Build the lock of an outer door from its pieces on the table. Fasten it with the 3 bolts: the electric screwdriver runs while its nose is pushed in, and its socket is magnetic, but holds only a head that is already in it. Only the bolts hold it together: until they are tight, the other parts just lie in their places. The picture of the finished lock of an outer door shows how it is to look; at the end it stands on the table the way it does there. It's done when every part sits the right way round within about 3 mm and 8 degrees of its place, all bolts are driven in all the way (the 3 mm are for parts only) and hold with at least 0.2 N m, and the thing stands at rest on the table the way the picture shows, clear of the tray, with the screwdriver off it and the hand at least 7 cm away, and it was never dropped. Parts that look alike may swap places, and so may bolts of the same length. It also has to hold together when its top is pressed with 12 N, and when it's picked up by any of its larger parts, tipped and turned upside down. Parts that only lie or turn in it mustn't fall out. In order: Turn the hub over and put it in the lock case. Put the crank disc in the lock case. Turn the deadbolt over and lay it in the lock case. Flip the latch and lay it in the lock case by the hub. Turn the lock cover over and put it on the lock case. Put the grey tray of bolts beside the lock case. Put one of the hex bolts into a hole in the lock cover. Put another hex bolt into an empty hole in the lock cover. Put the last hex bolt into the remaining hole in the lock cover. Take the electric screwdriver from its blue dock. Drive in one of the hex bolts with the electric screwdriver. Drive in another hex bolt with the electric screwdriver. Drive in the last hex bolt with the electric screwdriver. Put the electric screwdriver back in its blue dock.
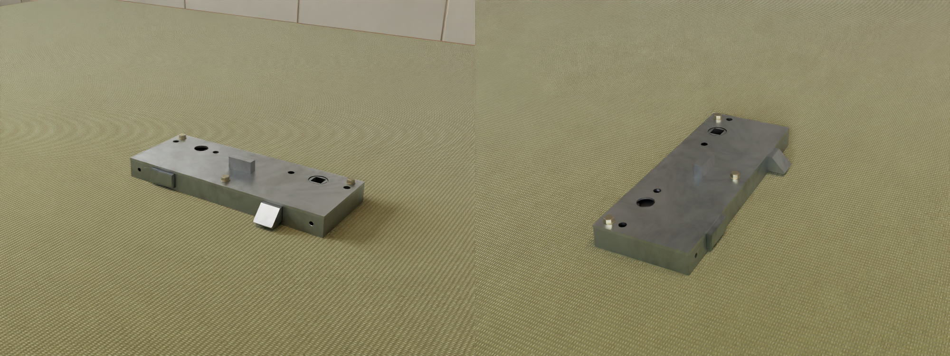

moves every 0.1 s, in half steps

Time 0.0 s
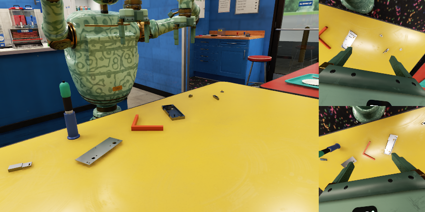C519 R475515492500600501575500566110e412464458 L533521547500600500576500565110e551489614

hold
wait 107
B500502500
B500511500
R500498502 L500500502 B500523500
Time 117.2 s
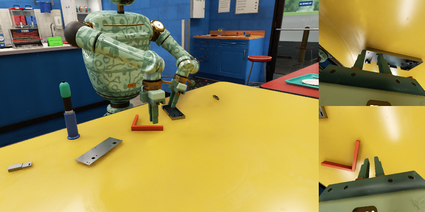C519 R495583443501600499544499410015e428502460 L514597521467594490528499404042e551557594

hold
L500496500
L498492500
L498486502
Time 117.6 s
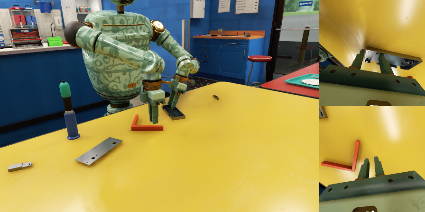C519 R495583443501600499544499410015e428502460 L514596521467594490528499404042e551557594

L500480502
L500476502
L500476502
L500480500
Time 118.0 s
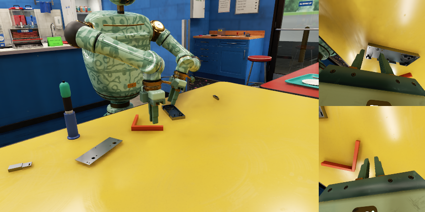C519 R495583443501600499544499410015e428502460 L514591521467594490528499404042e553554593

L500486500
hold
L500498500
hold
hold
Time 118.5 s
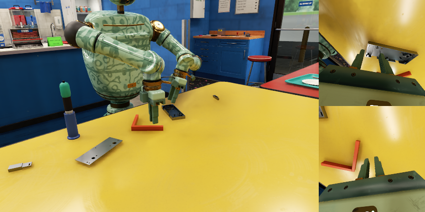C519 R495583443501600499544499410015e428502460 L514590521467594490528499404042e553553593

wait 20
L500496502502498500500
L500490500506492500500
L500482500514484500460
L498472500526472498460
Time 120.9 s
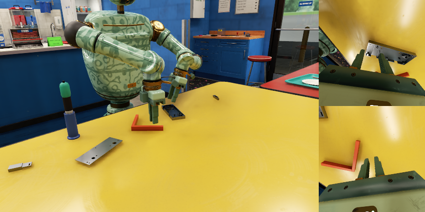C519 R495583443501600499544499410015e428502460 L514588521468594492534504406037e555551591

L498466500534462496463
L498466500540454494500
L498472500542450494500
L500478500544448490500
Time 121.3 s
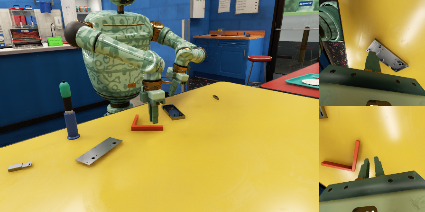C519 R495583443501600499544499410015e428502460 L513581521471595509562526426000e558538581

L500486500544448486500
L500492500542448482500e490452452
L500500500542448480500
L500506500540450476500
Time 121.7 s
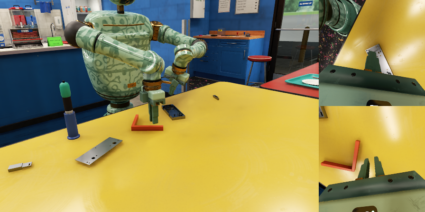C519 R495583443501600499544499410015e428502460 L513580520476593529588534466000e556528570

L500514498540452472500
L500524500538452470500
L500530500536454470500
L500534500532458470500
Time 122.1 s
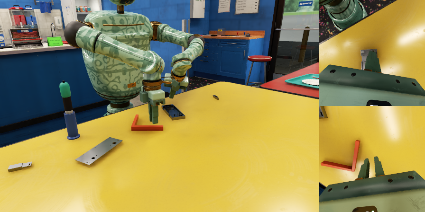C519 R495583443501600499544499410015e428502460 L513585520481586547598518507000e550522560

L500532500526466474500
L500526500518478480500
L500516500510488488500
hold
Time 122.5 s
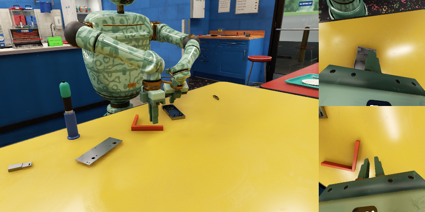C519 R495583443501600499544499410015e428502460 L513590519484581557596500527000e543522554

hold
hold
hold
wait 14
L500502502
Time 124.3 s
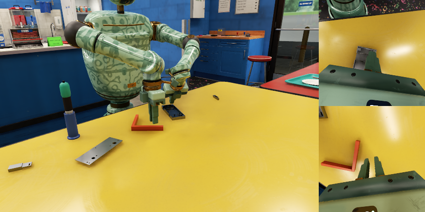C519 R495583443501600499544499410015e428502460 L513591519484581556596500527000e543522554

L500504502
L498506502
L498508500
L498510500
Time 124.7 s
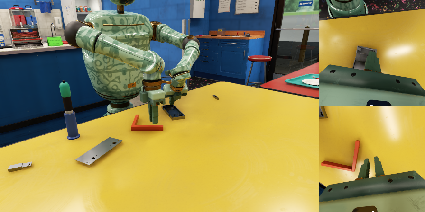C519 R495583443501600499544499410015e428502460 L513592519484581556596500527000e542523554

L500510500
L500510500
L498508500
L498506502
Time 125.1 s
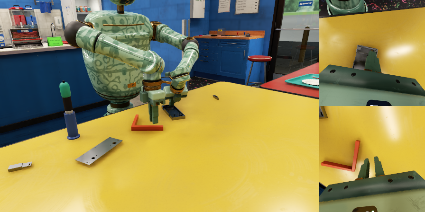C519 R495583443501600499544499410015e428502460 L513594519484581556596500527000e542525554

L500506502
hold
hold
hold
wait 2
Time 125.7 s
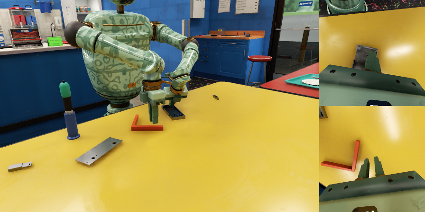C519 R495583443501600499544499410015e428502460 L513595519484581556596500527000e541525554

hold
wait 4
L500498500
hold
L502498498
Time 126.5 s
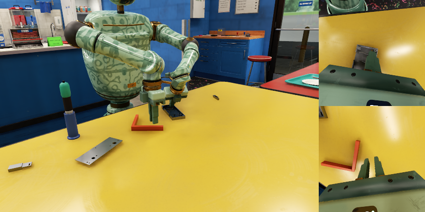C519 R495583443501600499544499410015e428502460 L513595519484581556596500527000e541525554

L502500496
L502500494
L500500494
hold
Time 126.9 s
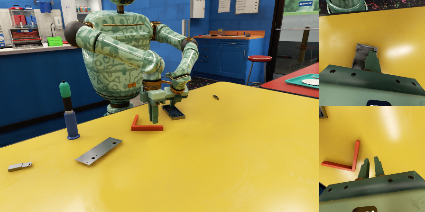C519 R495583444501600499544499410015e428502460 L514595518484581557596500527000e540525553

L500500496
L500498496
L500496498
L500490500
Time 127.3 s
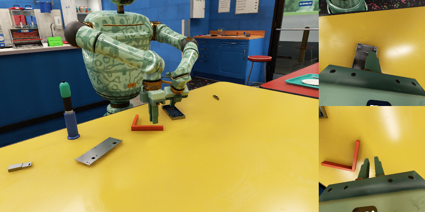C519 R495583443501600499544499410015e428502460 L514594518484581557596500527000e540525553

L498484502
L498480502
L498480504
L498486502
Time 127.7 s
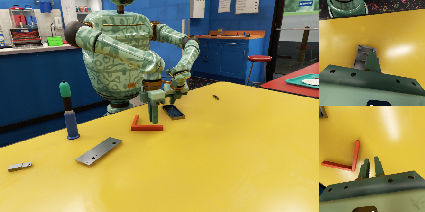C519 R495583443501600499544499410015e428502460 L514590518484581556596500527000e542522553

L498492502
hold
L500496502
hold
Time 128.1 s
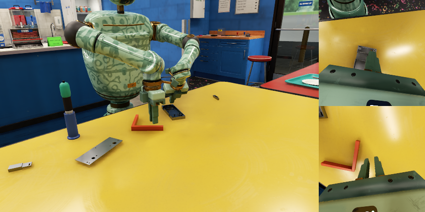C519 R495583443501600499544499410015e428502460 L513590519484581556596500527000e542522553

hold
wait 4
L500494500498502502500
L498488500492508506500
L498478500484518516500
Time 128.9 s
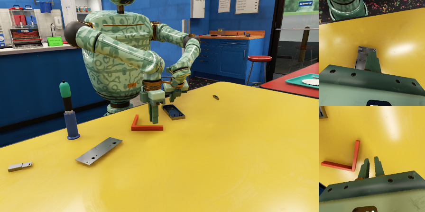C519 R495583443501600499544499410015e428502460 L513588518484583554597504523000e544521554

L500468502478528524500
L500466502470538528500
L498468502464544530540
L498474504462548530540
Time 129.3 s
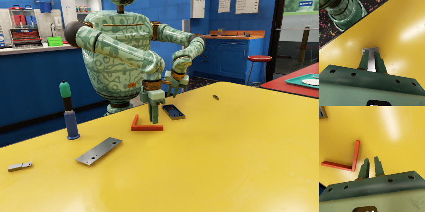C519 R495583443501600499544499410015e428502460 L513581519479590539596526490034e552521562

L500482504462550528526
L498492504462550526500
L498498502460550522500e516550548
L498506502458550518500
